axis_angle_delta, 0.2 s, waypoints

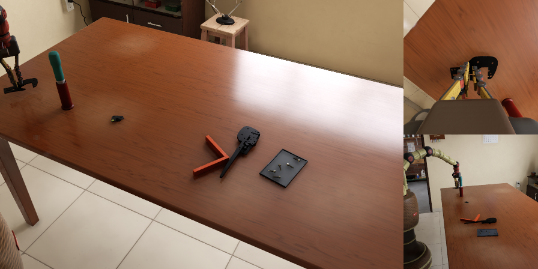R 388 673 61, 0 0 -100, 100 -10 0, 7. Base. Camera 301 -839 901, 41 64 -65, 84 -54 0

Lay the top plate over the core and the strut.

position: -0.3 -3.2 1.4; rotation: -0.04 0.03 1.00 1.5; gripper: 0.0
